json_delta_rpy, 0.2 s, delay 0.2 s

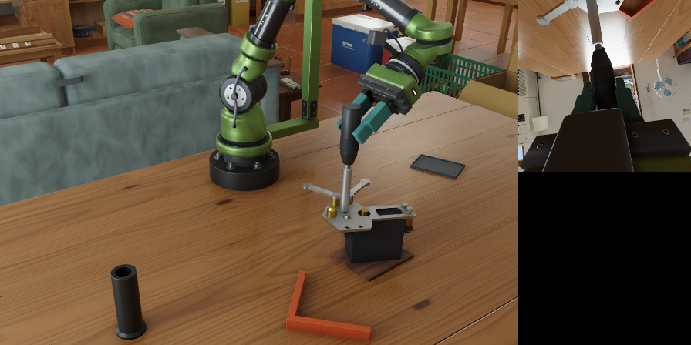R 388 -20 260, 0 -79 -61, 100 0 -1, 33. Camera 1062 -653 647, -74 49 -46, 55 84 0

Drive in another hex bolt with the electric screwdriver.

{"arm": {"grip": 0.25}}
